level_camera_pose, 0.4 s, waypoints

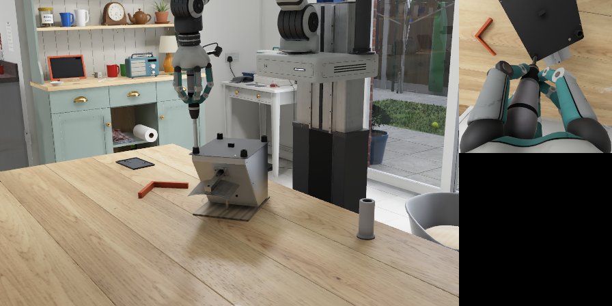R -105 224 1509, 2 100 10, -22 10 -97, 19, tips 0 -31 149, 16 -3 146, 5 8 141, -6 10 143, -18 4 144. Base. Camera 571, -1 24 97, 100 2 0
R474556627502600510478510403019t500500500i500500500m500500500r500500500l500500500 B500500500

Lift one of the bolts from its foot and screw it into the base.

R475556627498600510522510403004t499533481i485500493m490490491r510488490l524479489
